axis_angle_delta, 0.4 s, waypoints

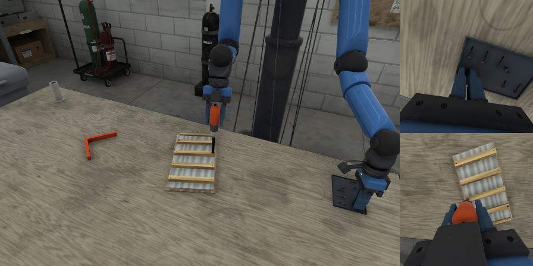R 521 -98 172, 33 6 -94, 25 -97 2, 39. L 541 410 18, 12 1 -99, -98 -18 -12, 10. Base. Camera 1239 183 665, -74 -35 -58, -43 90 1

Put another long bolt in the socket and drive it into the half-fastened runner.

right position: 0.0 0.0 -0.6; rotation: 0.99 0.01 -0.12 0.3; gripper: 0.1
left position: 0.1 0.4 -0.1; rotation: -0.10 1.00 0.00 5.7
base: 0.0 0.0 0.0
